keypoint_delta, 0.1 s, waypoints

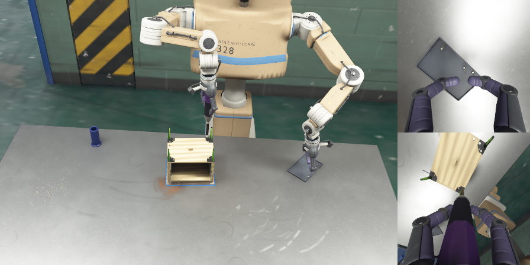R 71 1112 1398, 4 100 3, -45 -1 89, 26, tips 0 -26 146, 0 17 146. L 521 1366 1335, 13 99 1, 6 0 -100, 13, tips 0 15 130, 0 -15 130. Base. Camera 1416, 2 66 75, 100 -3 0

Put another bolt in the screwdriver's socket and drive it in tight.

R500500500492499515505499487t500526489i500462476 L500500500500501504500501495t500499500i500500500 B500501500
